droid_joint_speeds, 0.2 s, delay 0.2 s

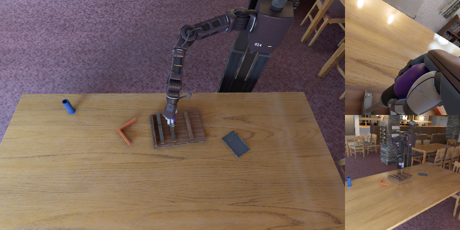R joints 90 59 -119 65 98 -27 17, 591 -413 182, 1 11 -99, 99 -14 0, 23, tips 12 20 105, 19 55 104, 5 56 104, -9 36 47, -18 35 42. Torso joints 732. Base. Camera 1162 -314 1180, -52 -9 -85, -21 98 2

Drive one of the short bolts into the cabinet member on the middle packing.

[0.00, 0.00, 0.00, 0.00, 0.00, 0.00, 0.00, 0.90, 0.000, 0.000, 0.000, 0.000, 0.000, 0.000, 0.000, 0.000, 0.000, 0.000, 0.000, 0.000, 0.000, 0.000, 0.000, 0.000, 0.000, 0.000, 0.00]
